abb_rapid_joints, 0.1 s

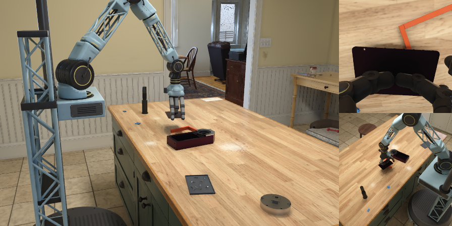R joints -28 37 -13 115 17 30 103, 624 176 865, 0 0 -100, -18 -98 0, 0, tips 0 -14 158, 30 94 176, 0 9 160, -30 94 176. Torso joints 506. Camera -14 -1526 1362, 32 91 -26, 94 -33 0
MoveAbsJ [-27.9,36.8,-13.3,114.9,16.6,30.0,103.5], vmax, fine, tool0;
g_MoveTo 0.2;
Set_thumb [0.0,-14.0,158.3];
Set_index [30.3,94.3,176.3];
Set_middle [0.0,9.5,160.5];
Set_ring [-30.3,94.3,176.3];
Set_torso [505.9];

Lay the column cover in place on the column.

MoveAbsJ [-27.3,36.2,-15.9,116.5,19.0,30.2,107.8], vmax, fine, tool0;
g_MoveTo 0.0;
Set_thumb [0.0,-6.7,153.1];
Set_index [30.3,94.4,176.2];
Set_middle [0.0,-4.8,152.3];
Set_ring [-30.3,94.9,175.7];
